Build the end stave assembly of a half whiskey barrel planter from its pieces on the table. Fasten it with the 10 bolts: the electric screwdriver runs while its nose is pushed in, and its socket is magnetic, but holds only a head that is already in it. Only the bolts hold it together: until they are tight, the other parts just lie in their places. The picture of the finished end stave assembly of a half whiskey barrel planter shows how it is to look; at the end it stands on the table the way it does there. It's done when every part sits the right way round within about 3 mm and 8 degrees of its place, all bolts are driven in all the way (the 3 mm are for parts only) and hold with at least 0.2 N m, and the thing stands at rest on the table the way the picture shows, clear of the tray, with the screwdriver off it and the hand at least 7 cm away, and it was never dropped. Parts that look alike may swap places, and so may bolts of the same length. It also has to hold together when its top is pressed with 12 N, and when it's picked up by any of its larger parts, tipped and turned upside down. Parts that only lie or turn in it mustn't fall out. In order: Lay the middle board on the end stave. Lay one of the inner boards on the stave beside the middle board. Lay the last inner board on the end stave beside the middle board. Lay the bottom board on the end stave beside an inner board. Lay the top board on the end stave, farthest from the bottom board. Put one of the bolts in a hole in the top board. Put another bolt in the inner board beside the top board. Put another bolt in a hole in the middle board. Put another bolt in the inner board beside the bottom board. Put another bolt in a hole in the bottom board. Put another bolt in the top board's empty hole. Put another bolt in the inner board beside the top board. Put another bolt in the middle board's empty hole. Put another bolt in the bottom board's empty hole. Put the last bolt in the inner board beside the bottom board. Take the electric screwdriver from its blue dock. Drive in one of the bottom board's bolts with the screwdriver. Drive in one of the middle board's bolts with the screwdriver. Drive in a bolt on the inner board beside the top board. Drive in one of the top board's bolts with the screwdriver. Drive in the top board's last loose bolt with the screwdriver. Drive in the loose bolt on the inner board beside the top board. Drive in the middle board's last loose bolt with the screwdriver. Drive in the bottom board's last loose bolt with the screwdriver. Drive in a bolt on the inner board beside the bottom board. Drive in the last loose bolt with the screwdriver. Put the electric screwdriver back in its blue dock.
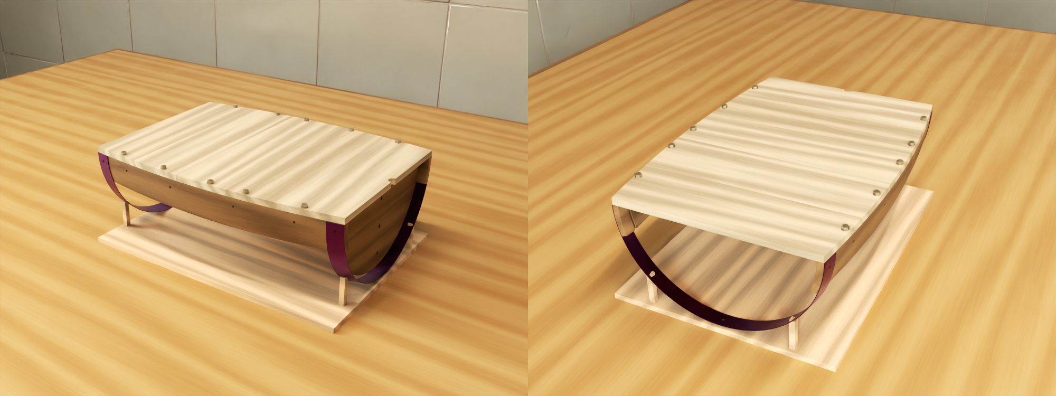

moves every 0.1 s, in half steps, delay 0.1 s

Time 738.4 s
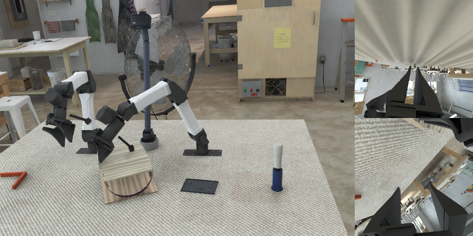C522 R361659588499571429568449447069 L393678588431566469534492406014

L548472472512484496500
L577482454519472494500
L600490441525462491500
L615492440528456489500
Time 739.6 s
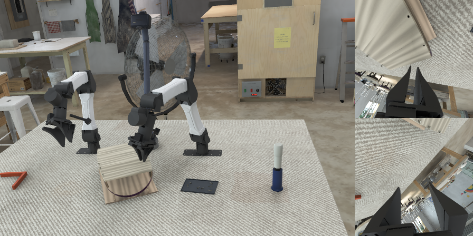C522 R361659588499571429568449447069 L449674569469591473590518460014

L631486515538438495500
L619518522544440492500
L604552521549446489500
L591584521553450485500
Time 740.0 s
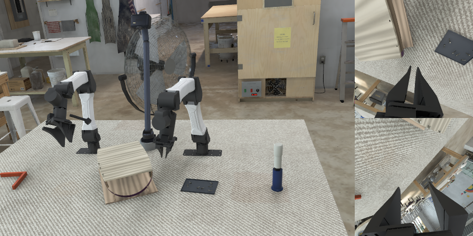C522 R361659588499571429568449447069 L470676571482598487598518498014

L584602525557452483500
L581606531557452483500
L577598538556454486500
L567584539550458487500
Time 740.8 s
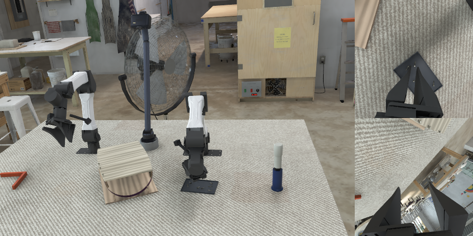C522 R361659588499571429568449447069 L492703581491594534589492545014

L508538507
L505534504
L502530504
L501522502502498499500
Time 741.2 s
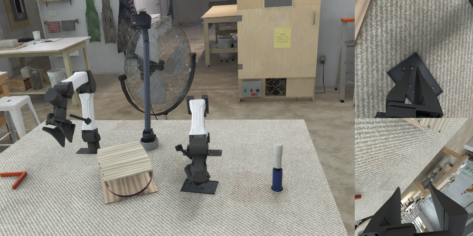C522 R361659588499571429568449447069 L493709581491593535588491546014

L503514501
hold
hold
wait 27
L501508502502500499497
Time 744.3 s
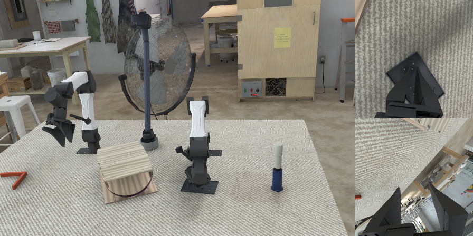C522 R361659588499571429568449447069 L493710581491593535588490547014

L498512501
L500516500502500499500
L500518500
L500518500
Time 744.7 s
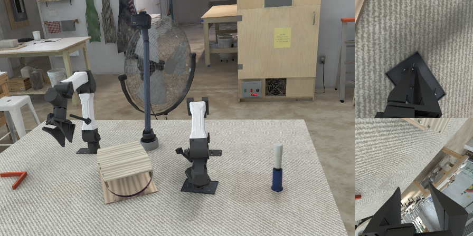C522 R361659588499571429568449447069 L492712581492593536588490546011

L502518499
L501514497500500500500
L499506498498502501500
L499502498498502501497
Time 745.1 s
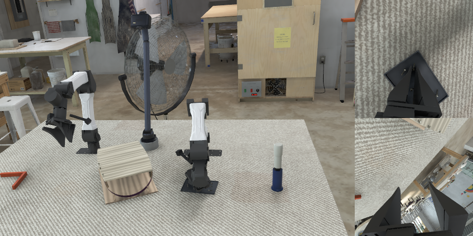C522 R361659588499571429568449447069 L493713581491593536588491547011

hold
L499504498499500498497
hold
hold
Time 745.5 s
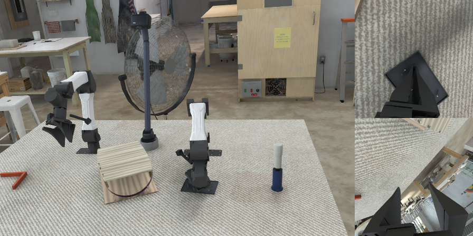C522 R361659588499571429568449447069 L492713581491593536588490546006

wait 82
R492502507502504499500 L501488497
R480508513505506502500 L497470495496502502500
R461514521510512501500 L485448476484506504500
R440520528513518502500 L472432449468512508500
R420528541516526500500 L455416429451518511500
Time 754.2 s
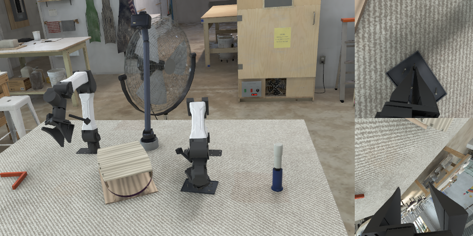C522 R357660590495573432565451443069 L491708579491594532589493545006

R404534554519530501500 L444402421443522513500
R405534563521532500500 L438390427441524514500
R413532565520532498500 L437384434442524515500
R427526562517528498500 L433388448444526514500
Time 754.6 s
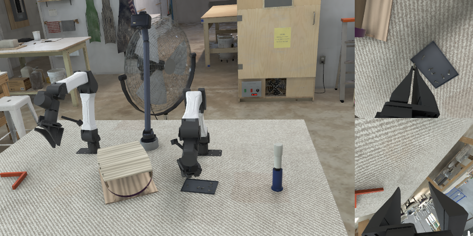C522 R341666599484580442554458427069 L482692566486599502594513532006

R440524557517524498500 L425400463448532512500
R454518545512518498500 L408430482455540509500
R469514535510512497500 L389466496461550503500
R480510522506508499500 L372490508464558501500
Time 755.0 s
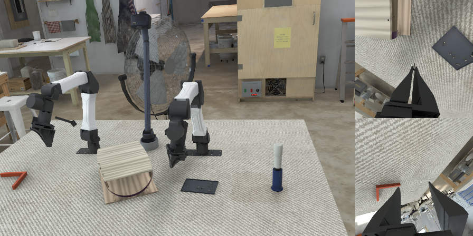C522 R331669607478585451543464417069 L469678560477595477596525508006

L365498516466560500500
L365498523467558502500
L365494532467558502500
L366492543468556504500
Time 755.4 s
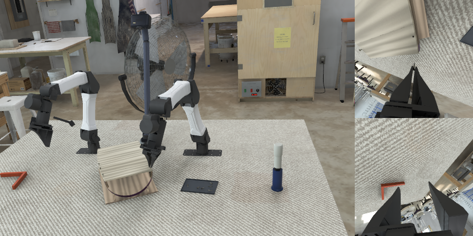C522 R330669609477585453541465416069 L445678563467589469592524470006

L366488554468554504500
L369486564469552505500
L371488572470552507500
L376488578471550509500
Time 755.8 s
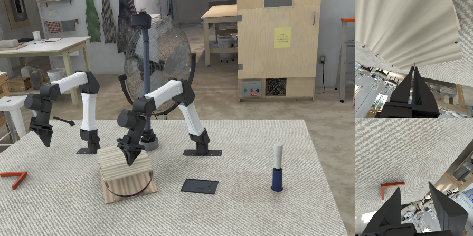C522 R330669609477585453541465416069 L422677572454582466577517438006

L381486583471550509500
L387484589472548511500
L392480595472546511500
L405482593474540512500
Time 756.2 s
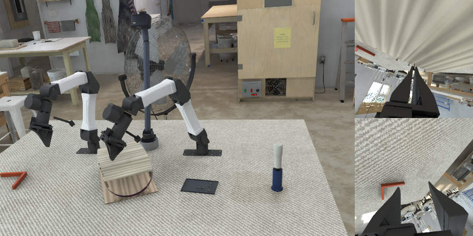C522 R330669609477585453541465416069 L402675586440573468555509417006

L421482586478536510500
L442486570484528509500
L461492553488522507500
L477504533491512505500
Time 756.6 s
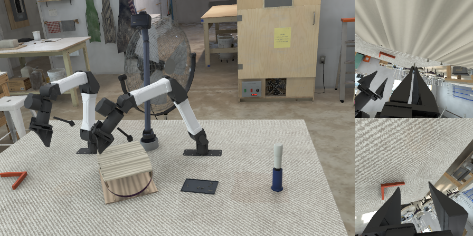C522 R330669609477585453541465416069 L389673600430566473537501407006

L486512517495506503500
L493518508
L496520502498502501500
L498516501
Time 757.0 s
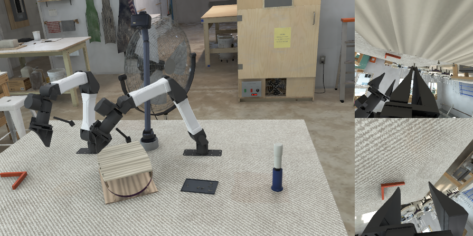C522 R330669609477585453541465416069 L387675603428565475533500406006

L498510501
L498504501
hold
hold
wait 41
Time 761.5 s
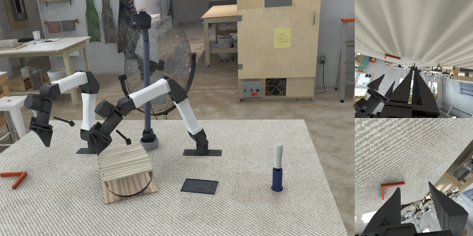C522 R330670609477585453541465416069 L387677603428564475533500406006

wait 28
L501506502497502499500
L504510503495502498500
L504514503
L504514503
L504514503499500498500
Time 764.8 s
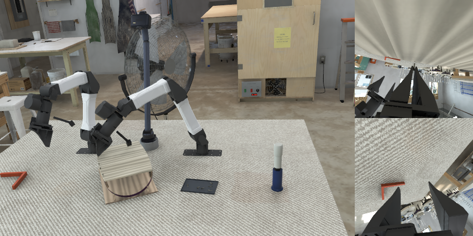C522 R330670609477585453541465416069 L387679603429565474532498405006

L504516503500500496500
L504518503502500495500
L503520501503500494500
hold
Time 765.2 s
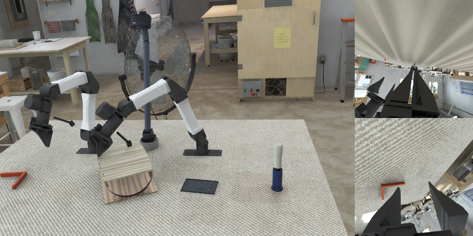C522 R330670609477585453541465416069 L387680603428565474533498405006

L499520503
hold
L504524503502500492500
L515530506503500489500
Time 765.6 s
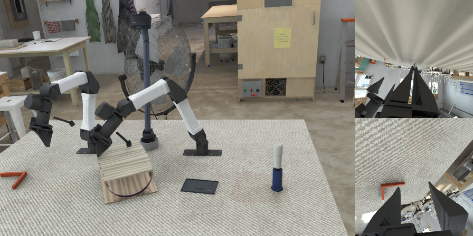C522 R330670609477585453541465416069 L386680603429565474532498405006

L522532506505500488500
L522532506
hold
hold
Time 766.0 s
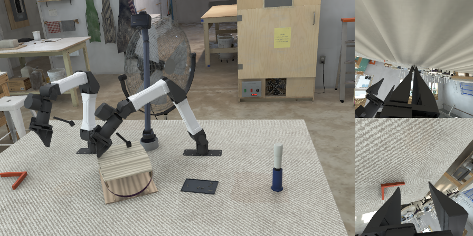C522 R330670609477585453541465416069 L387681603429565474533498406006

hold
hold
hold
hold
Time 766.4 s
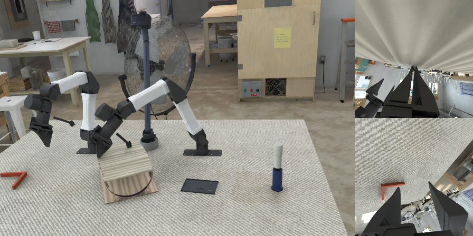C522 R330670609477585453541465416069 L387681603429566474533498406006

hold
hold
hold
hold
hold
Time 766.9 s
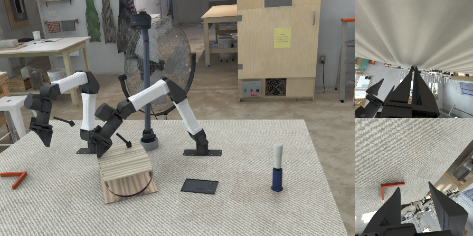C522 R330670609477585453541465416069 L387681603429566474533498406006

hold
hold
hold
hold
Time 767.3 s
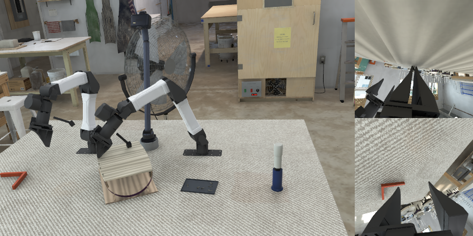C522 R330670609477585453541465416069 L387681603429566474533498406006

hold
hold
hold
hold
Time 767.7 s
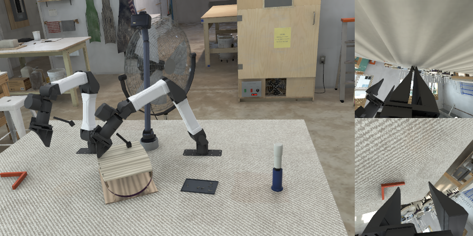C522 R330670609477585453541465416069 L387681603429566474533498406006

hold
hold
hold
hold
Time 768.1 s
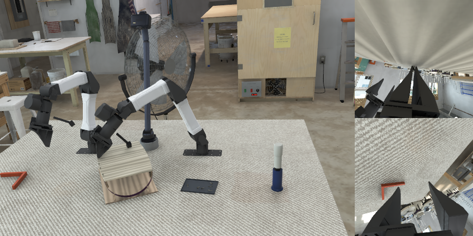C522 R330670609477585453541465416069 L387681603429566474533498406006

hold
hold
hold
hold
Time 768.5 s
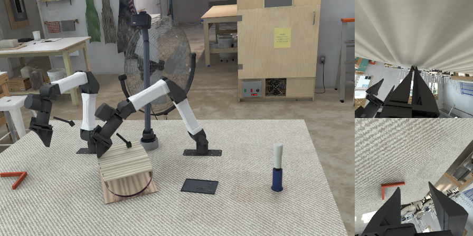C522 R330670609477585453541465416069 L387681603429566474533498406006

hold
hold
hold
hold
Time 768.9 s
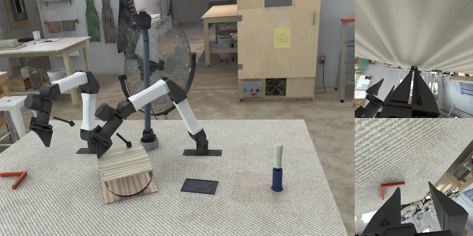C522 R330670609477585453541465416069 L387681603429566474533498406006

hold
hold
L518524508505500488508
L511512503502500495500
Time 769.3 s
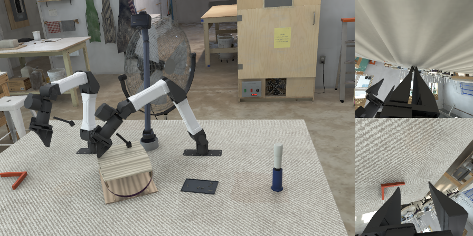C522 R330670609477585453541465416069 L387681603429566474533498405006

L505502497500500500500
L501500502
hold
hold
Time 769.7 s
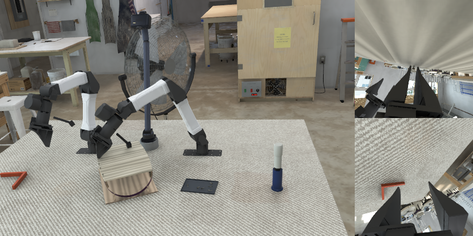C522 R330670609477585453541465416069 L387681602429565474533498406014

hold
hold
hold
hold
